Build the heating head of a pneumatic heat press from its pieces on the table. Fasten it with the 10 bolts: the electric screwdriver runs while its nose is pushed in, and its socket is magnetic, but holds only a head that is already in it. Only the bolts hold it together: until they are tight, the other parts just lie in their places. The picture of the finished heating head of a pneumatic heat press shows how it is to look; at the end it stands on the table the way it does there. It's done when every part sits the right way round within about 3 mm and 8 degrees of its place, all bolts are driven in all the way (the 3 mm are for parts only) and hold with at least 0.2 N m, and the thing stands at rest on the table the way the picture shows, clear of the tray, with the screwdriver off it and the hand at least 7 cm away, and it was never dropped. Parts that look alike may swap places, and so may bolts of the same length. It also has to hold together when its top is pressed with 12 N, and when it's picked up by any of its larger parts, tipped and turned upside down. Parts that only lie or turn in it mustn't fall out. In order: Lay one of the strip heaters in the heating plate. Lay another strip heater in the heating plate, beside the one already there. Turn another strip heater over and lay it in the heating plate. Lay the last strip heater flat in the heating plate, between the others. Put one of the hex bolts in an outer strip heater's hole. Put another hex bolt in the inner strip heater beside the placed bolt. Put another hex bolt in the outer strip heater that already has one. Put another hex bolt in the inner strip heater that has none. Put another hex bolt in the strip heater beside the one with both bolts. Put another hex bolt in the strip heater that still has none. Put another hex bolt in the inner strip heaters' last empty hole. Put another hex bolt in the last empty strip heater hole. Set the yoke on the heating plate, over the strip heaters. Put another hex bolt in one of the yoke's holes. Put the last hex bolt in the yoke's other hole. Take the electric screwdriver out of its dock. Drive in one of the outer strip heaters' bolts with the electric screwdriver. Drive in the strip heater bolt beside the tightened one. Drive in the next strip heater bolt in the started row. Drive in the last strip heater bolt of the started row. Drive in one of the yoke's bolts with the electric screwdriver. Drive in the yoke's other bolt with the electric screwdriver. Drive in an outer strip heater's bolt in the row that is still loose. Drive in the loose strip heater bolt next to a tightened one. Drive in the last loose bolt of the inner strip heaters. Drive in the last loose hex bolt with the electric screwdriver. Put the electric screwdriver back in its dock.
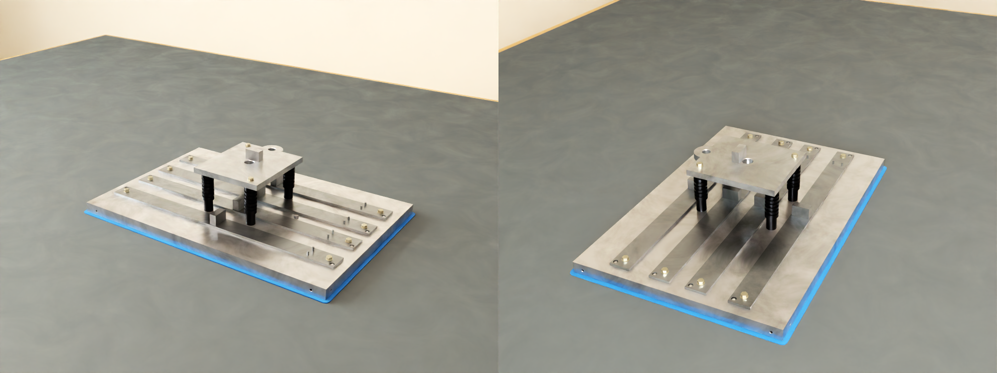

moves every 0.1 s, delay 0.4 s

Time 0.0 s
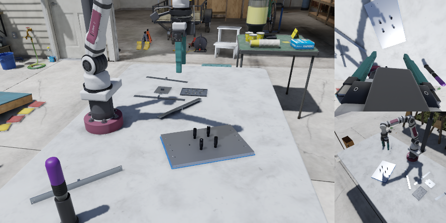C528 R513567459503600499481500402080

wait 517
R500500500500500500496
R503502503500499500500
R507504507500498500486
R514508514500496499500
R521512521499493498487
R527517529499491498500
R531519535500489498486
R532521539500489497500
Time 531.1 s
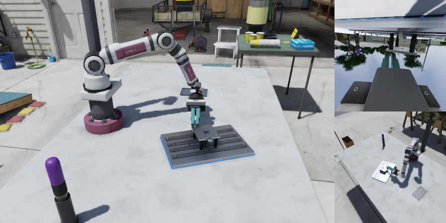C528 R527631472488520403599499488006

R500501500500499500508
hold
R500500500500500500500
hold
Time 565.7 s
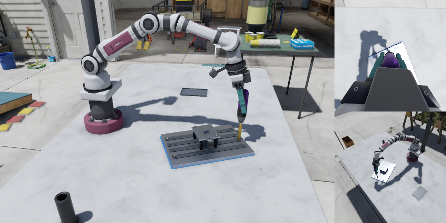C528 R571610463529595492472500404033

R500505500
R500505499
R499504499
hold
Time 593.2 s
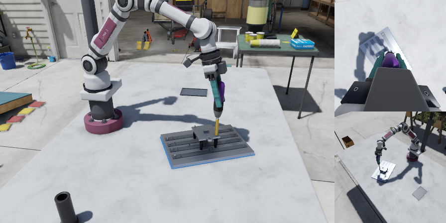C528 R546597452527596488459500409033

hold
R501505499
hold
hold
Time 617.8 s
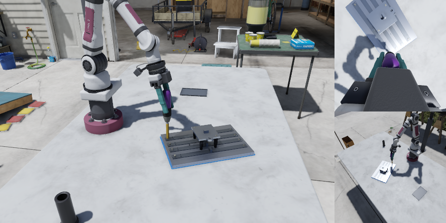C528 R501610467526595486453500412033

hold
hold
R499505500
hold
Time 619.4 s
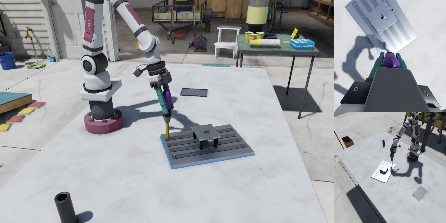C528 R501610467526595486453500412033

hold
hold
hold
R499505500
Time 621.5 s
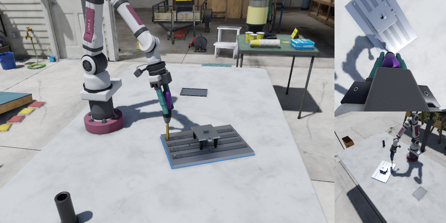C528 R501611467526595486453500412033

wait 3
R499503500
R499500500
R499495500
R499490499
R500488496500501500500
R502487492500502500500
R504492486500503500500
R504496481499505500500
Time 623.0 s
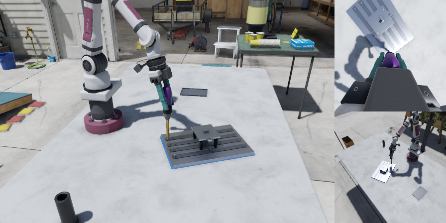C528 R501606465526596486452500412033

R501502499
R500502500
R499502500
R499502500
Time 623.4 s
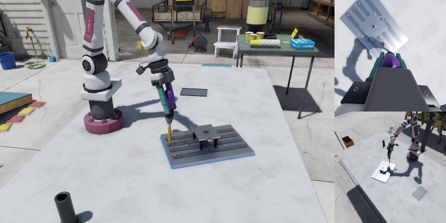C528 R502606457525595484446499416033

R500502500
R500502501
R499502501
R499503500
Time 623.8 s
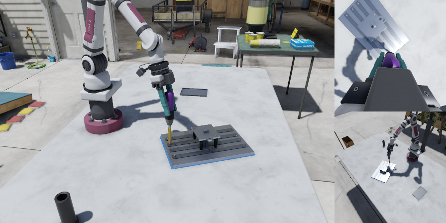C528 R503607457525596484446500416033

R499504500
R500505500
R500505500
R500505500
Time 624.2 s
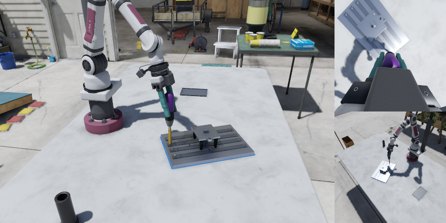C528 R503608457525595483446499416033

hold
R500504500500500500500
hold
hold
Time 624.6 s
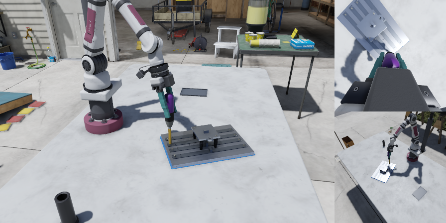C528 R503609457525595484446500416033

hold
hold
R499504500
hold
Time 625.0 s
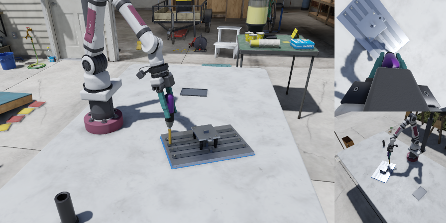C528 R503610457525595484446500416033

hold
hold
R500504500
hold
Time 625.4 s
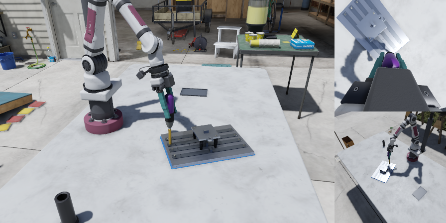C528 R503610457525595484446500416033

hold
hold
R499504500
hold
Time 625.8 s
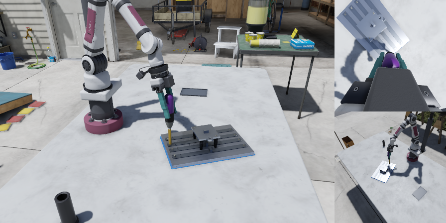C528 R502610457525595484446500416033

hold
R500504501
hold
hold
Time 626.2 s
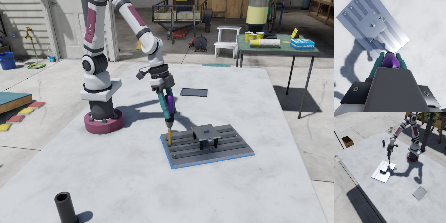C528 R502610457525595484446500416033

R499504500
hold
hold
R500504500
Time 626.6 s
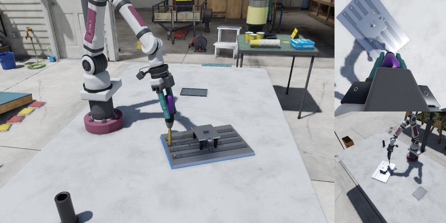C528 R502610457525595483446499416033

hold
hold
hold
hold
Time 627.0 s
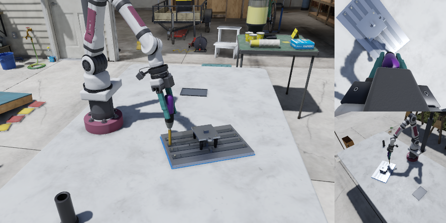C528 R502610457525595483446500416033

R500504500
hold
hold
hold
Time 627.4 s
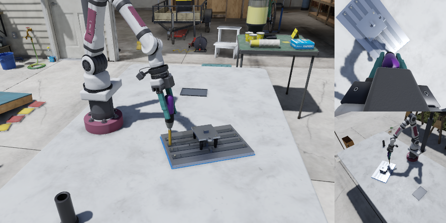C528 R502611457525595484446500416033

hold
R500504500
hold
hold
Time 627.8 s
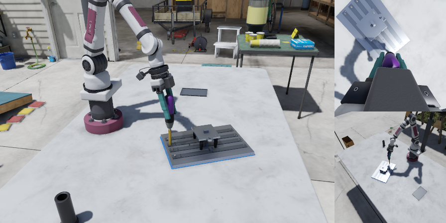C528 R503611457525595484447500415033

hold
hold
hold
hold
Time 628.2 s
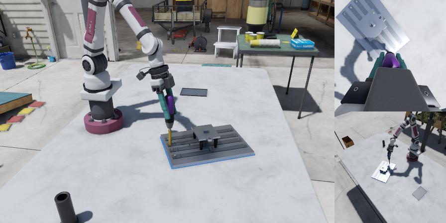C528 R503611457525595484446500416033

hold
hold
hold
hold
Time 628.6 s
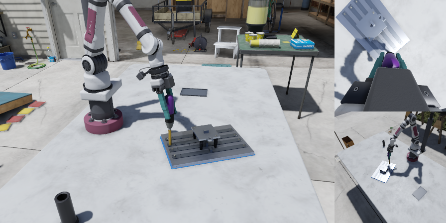C528 R503611457525595484446500416033

hold
hold
hold
hold
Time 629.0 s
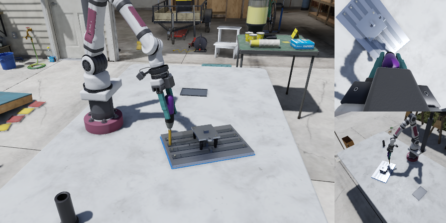C528 R503611457525595484446500416033

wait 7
R500502500
R500499500
R500494499
R500489498500501500500
R501487492500502500500
R502489486500503500500
R502495482500504500500
R503499482499504500500
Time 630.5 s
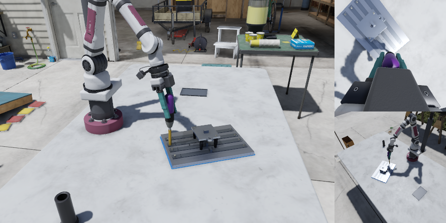C528 R503610457525595484446500416033

R503501486499503500500
R502502493
R500502498
R500502500
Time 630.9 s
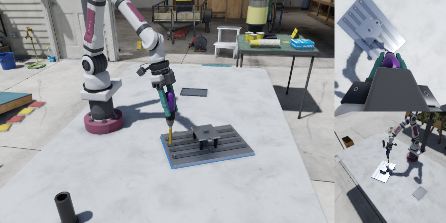C528 R503606452524596483443500418033

R500502500
R500502500
R500502500
R500502500
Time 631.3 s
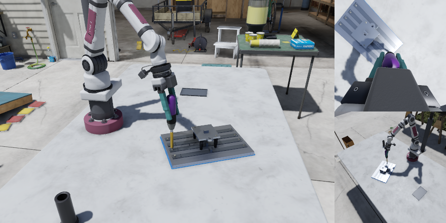C528 R504607448524595482441499420033

R500502500
R500502500
R500504500
R500505500
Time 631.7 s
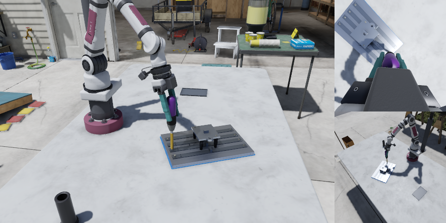C528 R504608448524595482441500420033

R500505500
R500505500
hold
hold
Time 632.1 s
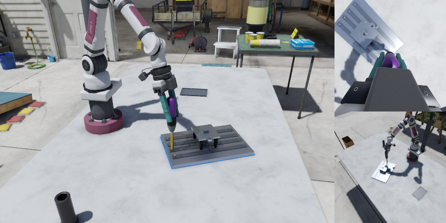C528 R504609448524595482441500420033

hold
hold
R500504500
hold
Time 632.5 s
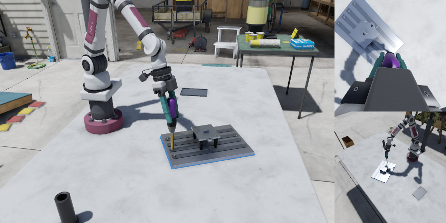C528 R504609448524595482441500420033

R499504500
hold
R500504500
hold
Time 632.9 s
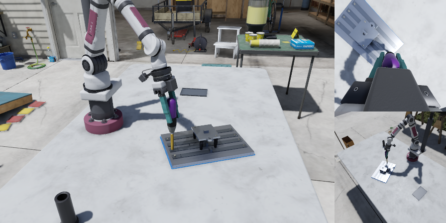C528 R504610448524595482441500420033

R500504500
hold
hold
R499504500
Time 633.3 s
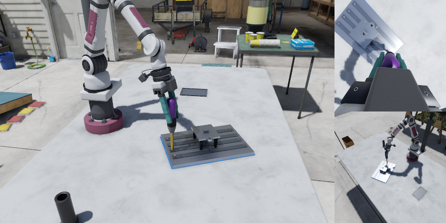C528 R504610448524595482441500420033

hold
hold
hold
hold
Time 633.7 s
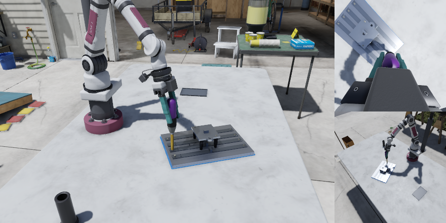C528 R504610448524595482441500420033

R499504500
hold
hold
hold
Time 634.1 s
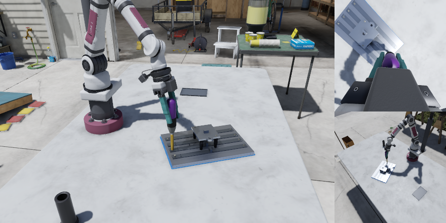C528 R504610448524595482441500420033

R500504500
hold
hold
hold
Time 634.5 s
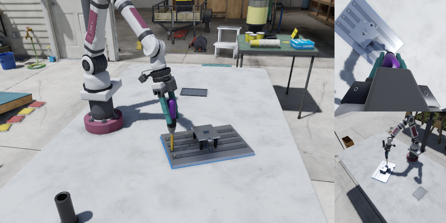C528 R504610448524595482441500420033

hold
hold
R500504500
hold
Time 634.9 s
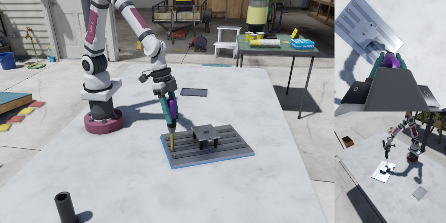C528 R504610448524595482441500420033

hold
hold
hold
hold
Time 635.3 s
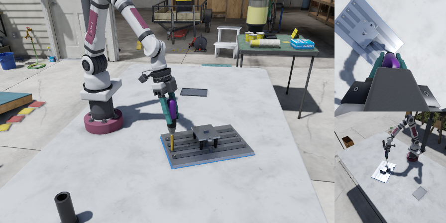C528 R504611448524595482441500419033

hold
hold
hold
hold
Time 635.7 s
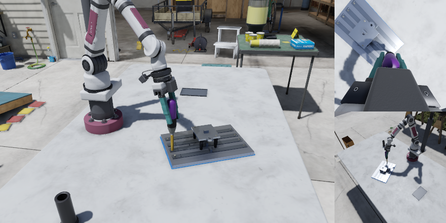C528 R504611448524595482441500419033

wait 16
R500502500
R500500500
R500496500
R500491500
R500489497500501500500
R501487493
R503491488500502500500
R504495482500504500500
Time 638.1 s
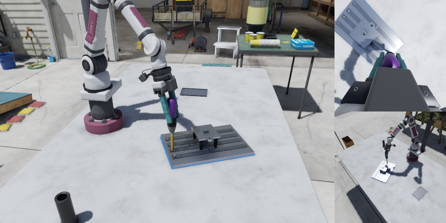C528 R504609448524595482441499420033

R504498480500504500500
R503500482499503500500
R502502488499502500500
R501503494
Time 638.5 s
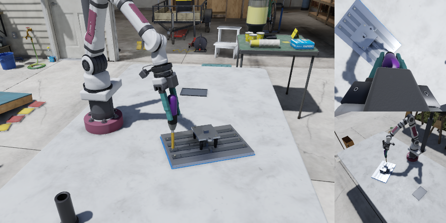C528 R505605445523596482439500421033

R500502498
R500502499
R500502500
R500502500
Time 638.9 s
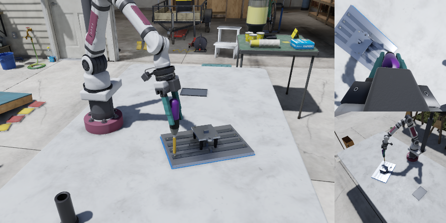C528 R506606438522596481436499423033

R500502501
R499502500
R499503500
R499504500
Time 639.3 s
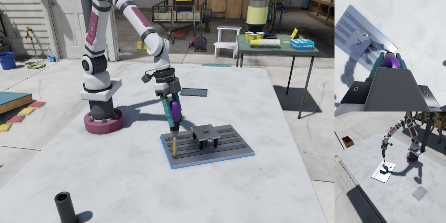C528 R506607438522595480436499423033

R500505500
R499506500
R499506500
R499505500
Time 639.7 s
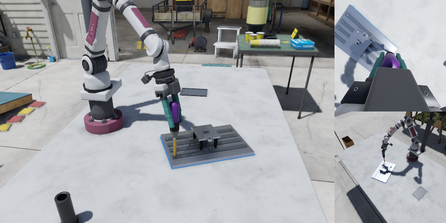C528 R506608438523595481436500424033

R500505500
hold
hold
R499505500
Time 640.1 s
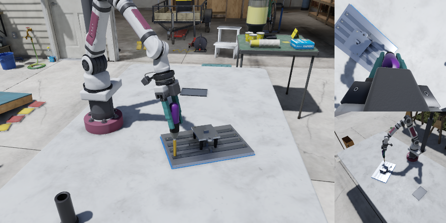C528 R506609438523595481436500424033

hold
hold
hold
hold
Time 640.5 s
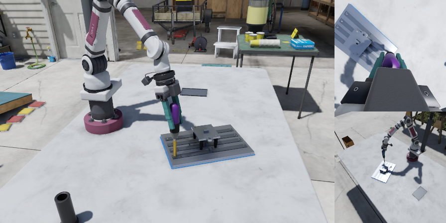C528 R506610438523595481436500423033

R499505500
hold
hold
hold
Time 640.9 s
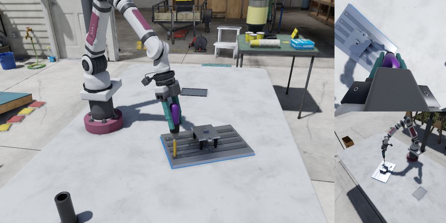C528 R506610438523595481436500423033

R500505500
hold
hold
hold
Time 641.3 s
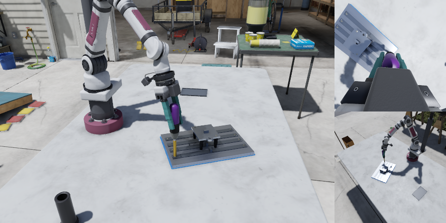C528 R506610438523595481436500423033

hold
R499504500
hold
hold
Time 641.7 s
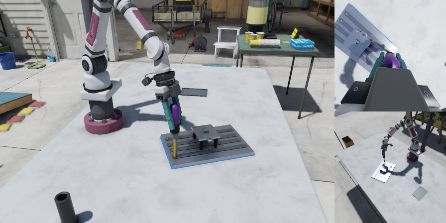C528 R506610438523595481436500423033

hold
hold
hold
hold
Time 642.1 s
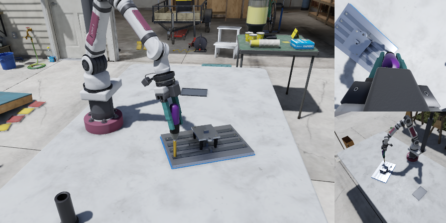C528 R506610438523595481436500423033

hold
hold
R499504500
hold
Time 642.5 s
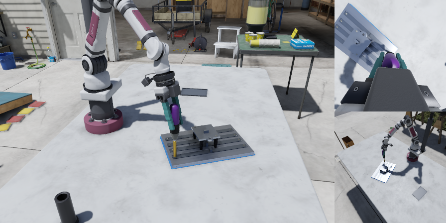C528 R506610438523595481436500423033

hold
R500504500
hold
hold
